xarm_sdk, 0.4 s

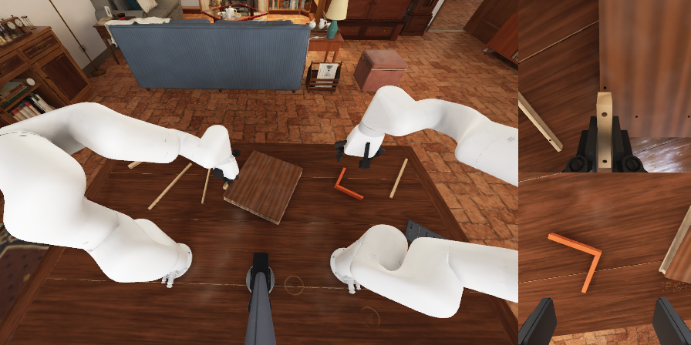R 391 -341 239, 0 0 -100, 17 99 0, 87. L 375 153 105, 0 0 -100, -42 -91 1, 11. Camera -87 2 799, 59 2 -81, 3 -100 0
right.set_servo_cartesian([390.8, -341.2, 239.0, 179.9, -0.2, 170.1])
right.set_gripper_position(835)
left.set_servo_cartesian([374.7, 152.5, 104.8, 179.7, 0.0, -24.7])
left.set_gripper_position(106)

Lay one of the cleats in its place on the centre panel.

left.set_servo_cartesian([373.9, 153.2, 84.3, 179.9, -0.4, -24.7])
left.set_gripper_position(0)
